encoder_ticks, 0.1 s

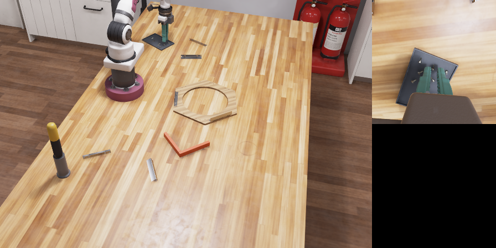R joints -80 42 100 -9 44 80, 66 414 44, -2 0 -100, -21 -98 0, 11. Camera 603 -1361 1107, -17 73 -66, 97 25 2
1133,2531,3188,1943,2543,2955,11

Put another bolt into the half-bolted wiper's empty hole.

1132,2532,3187,1944,2543,2956,11
